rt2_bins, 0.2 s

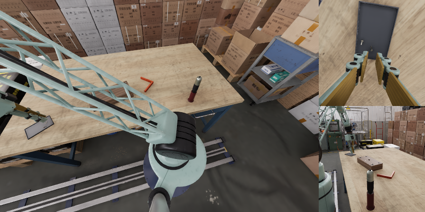R 847 256 56, -4 -16 -99, 98 -21 -1, 22. Base. Camera 17 148 668, 29 -49 -82, -86 -51 0

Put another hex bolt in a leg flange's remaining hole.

0 128 127 125 129 128 165 223 128 128 128
